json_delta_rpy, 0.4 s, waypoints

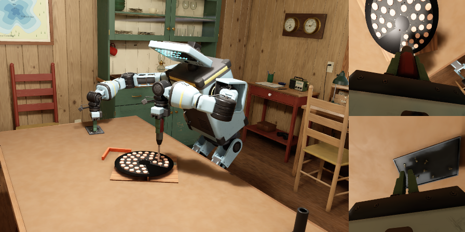R 576 -388 30, 0 0 -100, -21 -98 0, 7. L 464 223 207, 0 0 -100, -86 -50 0, 32. Base. Camera 1226 1461 719, -54 -79 -29, -84 55 6

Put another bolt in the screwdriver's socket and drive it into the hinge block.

{"right": {"position": {"x": 0.1, "y": 0.1, "z": 0.0}, "grip": 0.08}, "left": {"position": {"x": -1.0, "y": -1.8, "z": -2.2}, "rotation": {"roll": 0.1, "pitch": -0.3, "yaw": 0.0}, "grip": 0.00}}
